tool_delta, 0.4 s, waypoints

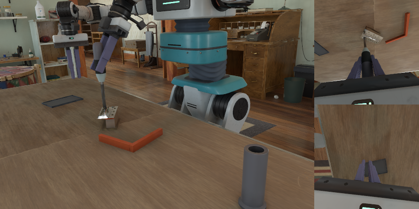R -347 201 1078, 1 100 0, -90 1 -44, 13. L -200 136 848, -42 86 -30, 59 0 -81, 34. Base. Camera 323, -1 30 95, 100 5 0

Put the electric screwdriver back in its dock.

R500500500 L480505477500501500466 B500500500
